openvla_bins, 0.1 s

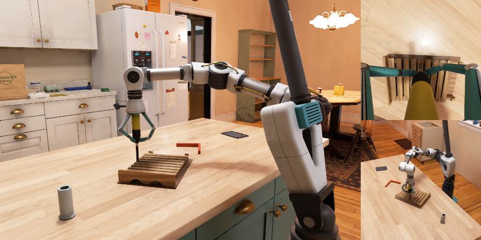R -179 111 1166, 2 98 21, 66 -17 73, 20, tips 0 -17 166, 16 8 166, -13 7 166. Base. Camera 446, -1 -98 -20

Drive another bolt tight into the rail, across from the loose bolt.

128 129 128 128 128 128 8 128 128 128 128 128 128 128 128 128 128 128 128
